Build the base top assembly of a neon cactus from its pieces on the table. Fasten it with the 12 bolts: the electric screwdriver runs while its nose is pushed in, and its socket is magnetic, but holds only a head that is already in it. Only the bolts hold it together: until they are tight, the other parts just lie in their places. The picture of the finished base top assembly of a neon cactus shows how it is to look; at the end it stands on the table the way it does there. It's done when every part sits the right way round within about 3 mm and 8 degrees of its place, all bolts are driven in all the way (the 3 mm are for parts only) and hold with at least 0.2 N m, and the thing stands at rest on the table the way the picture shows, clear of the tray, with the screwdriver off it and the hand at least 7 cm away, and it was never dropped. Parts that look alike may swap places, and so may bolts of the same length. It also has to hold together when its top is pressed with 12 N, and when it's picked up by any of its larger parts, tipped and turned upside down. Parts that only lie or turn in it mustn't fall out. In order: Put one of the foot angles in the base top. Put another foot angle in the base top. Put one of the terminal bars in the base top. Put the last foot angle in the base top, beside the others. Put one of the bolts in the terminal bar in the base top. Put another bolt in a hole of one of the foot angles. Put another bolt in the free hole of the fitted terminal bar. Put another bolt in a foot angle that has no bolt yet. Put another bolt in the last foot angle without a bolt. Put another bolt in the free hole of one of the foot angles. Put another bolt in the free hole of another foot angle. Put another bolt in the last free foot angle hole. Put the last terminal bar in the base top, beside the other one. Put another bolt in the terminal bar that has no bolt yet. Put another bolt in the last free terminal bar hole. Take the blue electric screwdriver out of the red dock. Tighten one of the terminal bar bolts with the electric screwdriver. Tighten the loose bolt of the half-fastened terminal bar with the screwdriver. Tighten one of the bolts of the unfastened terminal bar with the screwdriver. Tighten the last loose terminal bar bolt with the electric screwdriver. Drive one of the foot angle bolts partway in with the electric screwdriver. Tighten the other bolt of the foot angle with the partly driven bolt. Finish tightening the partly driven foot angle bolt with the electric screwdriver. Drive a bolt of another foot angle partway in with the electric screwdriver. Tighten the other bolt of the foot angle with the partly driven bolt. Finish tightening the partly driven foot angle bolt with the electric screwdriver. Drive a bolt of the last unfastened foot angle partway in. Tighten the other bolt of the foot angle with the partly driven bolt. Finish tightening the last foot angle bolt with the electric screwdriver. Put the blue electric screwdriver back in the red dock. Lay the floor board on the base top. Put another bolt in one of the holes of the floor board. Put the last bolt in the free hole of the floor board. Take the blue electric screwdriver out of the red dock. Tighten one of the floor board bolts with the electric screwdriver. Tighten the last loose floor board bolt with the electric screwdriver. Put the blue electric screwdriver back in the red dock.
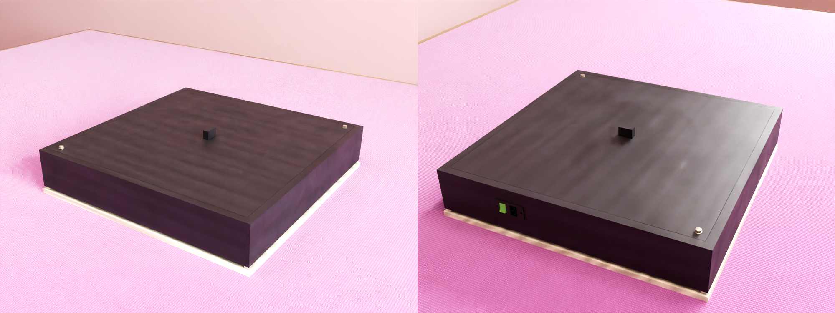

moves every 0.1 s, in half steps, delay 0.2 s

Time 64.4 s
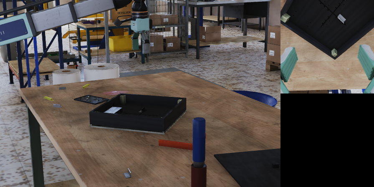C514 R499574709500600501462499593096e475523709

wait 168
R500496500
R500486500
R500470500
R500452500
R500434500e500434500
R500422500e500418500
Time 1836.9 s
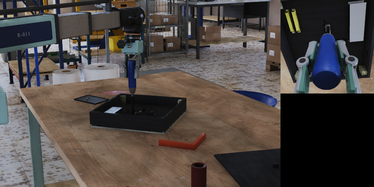C514 R490595703495599488409501542031e476539692

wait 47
R500500500
R500504500
R500508500
R500510500
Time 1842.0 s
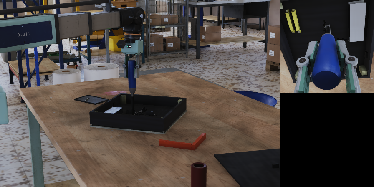C514 R490595703495599488409501542031e476539692

R500514500
R500510500
hold
hold
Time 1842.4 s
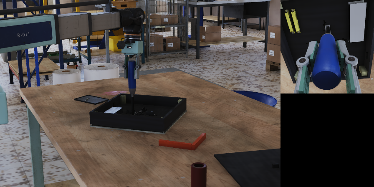C514 R490596703495599488409501542031e476540692

hold
R500508500
hold
hold
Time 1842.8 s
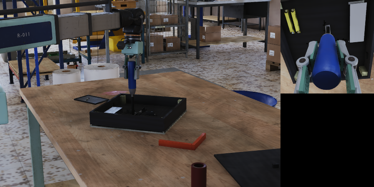C514 R490596703495599488409501542031e476540692

hold
R500508500
hold
hold
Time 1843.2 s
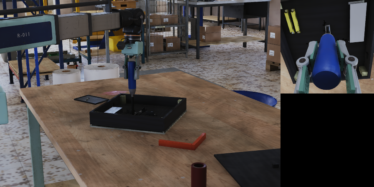C514 R490596703495599488409501542031e476540692

R502508501
hold
hold
R500508500
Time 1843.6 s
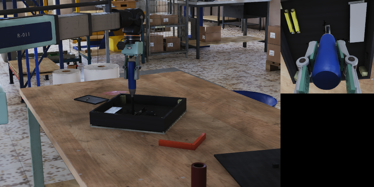C514 R490596703495599488409501542031e476540692

hold
hold
hold
hold
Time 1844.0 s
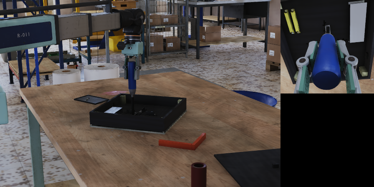C514 R490596703495599488409501542031e476540692

hold
hold
hold
hold
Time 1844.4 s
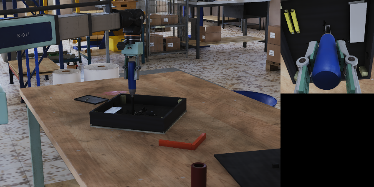C514 R490596703495599488409501542031e476540692

R500508500
R500510500
hold
hold
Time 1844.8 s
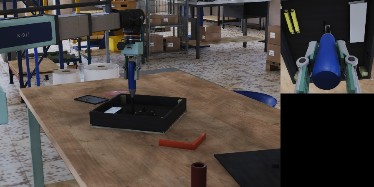C514 R490597703495599488409501542031e476540692

hold
hold
R502510501
hold
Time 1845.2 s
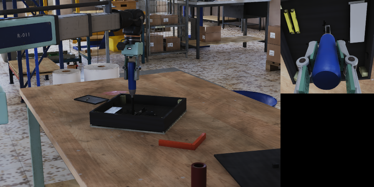C514 R490597703495599488409501542031e476541692

hold
hold
hold
R500510500
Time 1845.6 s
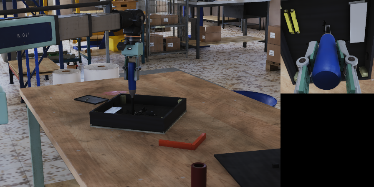C514 R490597703495599488409501542031e476541692

hold
hold
hold
hold
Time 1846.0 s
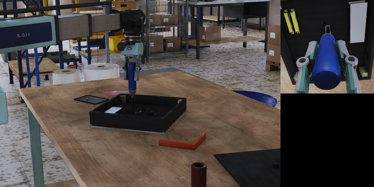C514 R490597703495599488409501542031e476541692

R500510500
hold
hold
hold
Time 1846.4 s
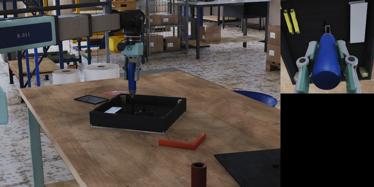C514 R490597703495599488409501542031e476541692

R500510500
hold
hold
hold
